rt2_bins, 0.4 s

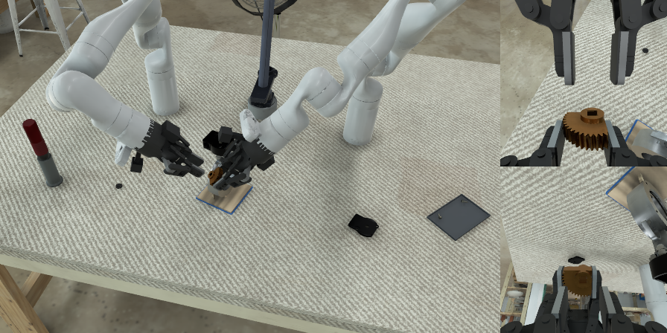R 548 -46 252, -24 67 -71, -94 -34 -1, 30. L 534 16 213, 25 -66 -71, -94 -34 -1, 35. Camera 1250 253 989, -69 -16 -70, -23 97 0

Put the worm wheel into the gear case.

0 124 141 114 128 128 128 165 128 128 128 128 128 128 174
